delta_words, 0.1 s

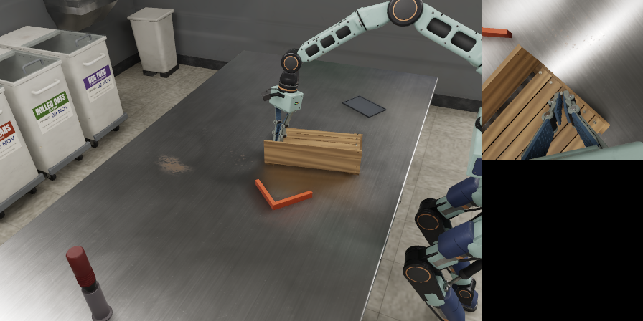R 81 816 1223, -18 98 -12, -66 -3 75, 6. Base. Camera 859, -4 59 80, 100 6 0

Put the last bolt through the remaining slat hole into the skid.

R down 1 tipleft 2 close 6 B500500500
